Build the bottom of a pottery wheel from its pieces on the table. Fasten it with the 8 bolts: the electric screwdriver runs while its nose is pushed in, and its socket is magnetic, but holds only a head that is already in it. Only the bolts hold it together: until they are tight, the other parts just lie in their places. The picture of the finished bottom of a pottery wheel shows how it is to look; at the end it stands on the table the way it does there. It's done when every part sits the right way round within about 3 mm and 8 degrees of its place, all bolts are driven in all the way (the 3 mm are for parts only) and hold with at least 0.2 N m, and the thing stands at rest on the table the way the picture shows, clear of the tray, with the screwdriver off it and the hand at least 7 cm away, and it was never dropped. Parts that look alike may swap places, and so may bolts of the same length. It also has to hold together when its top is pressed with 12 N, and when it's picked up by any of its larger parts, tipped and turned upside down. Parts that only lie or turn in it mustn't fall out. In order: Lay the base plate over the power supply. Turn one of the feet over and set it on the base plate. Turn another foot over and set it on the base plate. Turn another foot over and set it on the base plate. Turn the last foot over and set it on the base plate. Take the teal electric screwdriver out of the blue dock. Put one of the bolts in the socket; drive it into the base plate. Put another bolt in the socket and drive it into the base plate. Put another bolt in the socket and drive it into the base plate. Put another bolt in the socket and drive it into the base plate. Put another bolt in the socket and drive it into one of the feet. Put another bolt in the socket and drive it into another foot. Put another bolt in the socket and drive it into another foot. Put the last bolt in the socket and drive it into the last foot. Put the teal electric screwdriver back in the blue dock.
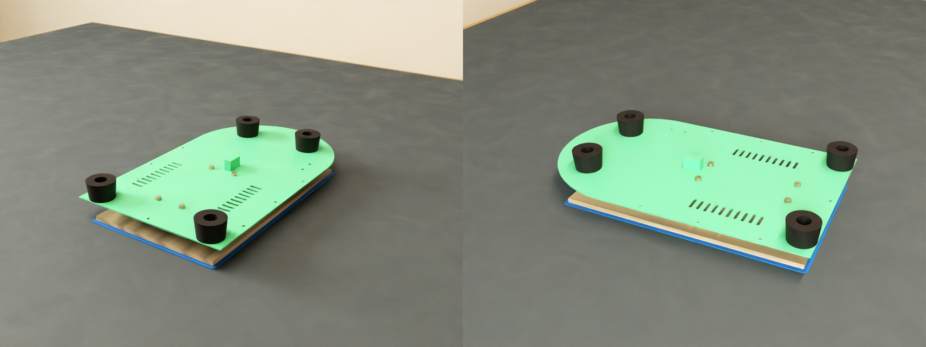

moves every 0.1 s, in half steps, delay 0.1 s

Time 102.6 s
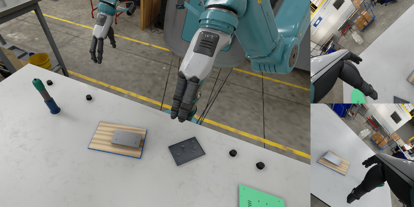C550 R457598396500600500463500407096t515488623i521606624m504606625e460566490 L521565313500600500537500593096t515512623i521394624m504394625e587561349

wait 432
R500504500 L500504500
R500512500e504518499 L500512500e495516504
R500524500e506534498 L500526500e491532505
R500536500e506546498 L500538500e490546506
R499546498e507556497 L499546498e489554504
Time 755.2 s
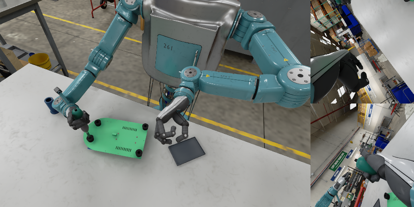C550 R452625338592460499500503400000t565596578i521530575m505530560e441626423 L521607303523525406597501524004t518466606i518439607m507457574e600574333

R501500502
R498502501
R499502498
R501502497
R502502499
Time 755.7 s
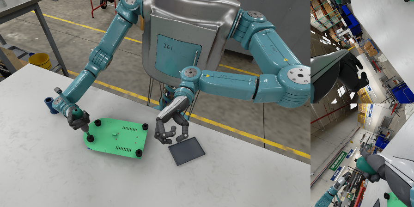C550 R452625338592460499500503400000t565596578i521530575m505530560e441625423 L521607303523525406597501524004t518466606i518439607m507457574e600574333

R501502504
R499502503
R497502499
hold
hold
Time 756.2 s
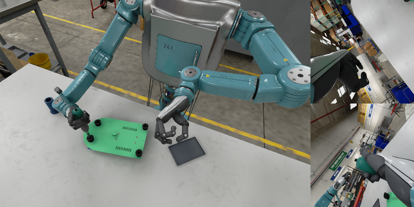C550 R452625338592460499500503400000t565596578i521530575m505530560e441625423 L521607303523525406597501524004t518466606i518439607m507457574e600574333

R500504500
hold
R500502500
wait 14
R500502500
hold
R501500502
R501500504
hold
R503500501
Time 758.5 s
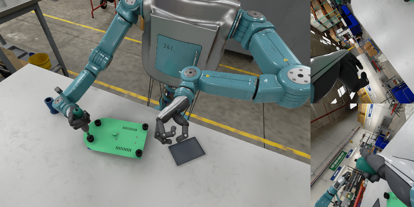C550 R453625339592460499500503400000t565596578i521530575m505530560e441626424 L521607303523525406597501524004t518466606i518439607m507457574e600574333

hold
hold
R500500500
R497500499
hold
R499500498
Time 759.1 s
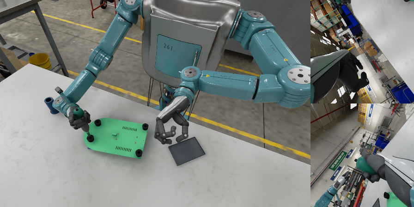C550 R453625339592460499500502400000t565596578i521530575m505530560e442626423 L521607303523525406597501524004t518466606i518439607m507457574e600574333

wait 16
R500502500
R500504500
R500506500
hold
R500506500
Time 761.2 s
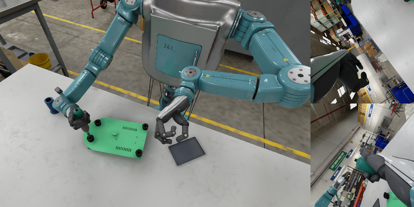C550 R453626339592460499500503400000t565596578i521530575m505530560e442626423 L522607303523525406597501524004t518466606i518439607m507457574e600574333

hold
hold
hold
hold
hold
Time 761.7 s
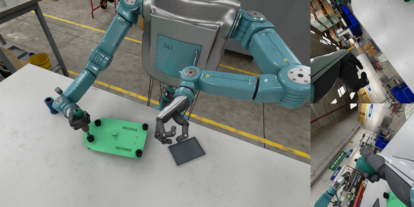C550 R453626339592461499500503400000t565596578i521530575m505530560e442626423 L522607303523525406597501524004t518466606i518439607m507457574e600574333

hold
R500506500e515504490
hold
R500506500
hold
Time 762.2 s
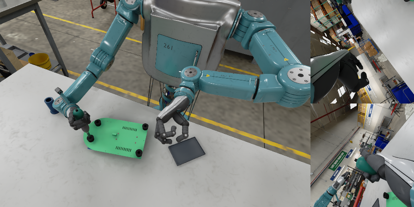C550 R453626339592461499500503400000t565596578i521530575m505530560e443626422 L522607303523525406597501524004t518466606i518439607m507457574e600574333

R500506500
R500506500
hold
hold
R500506500
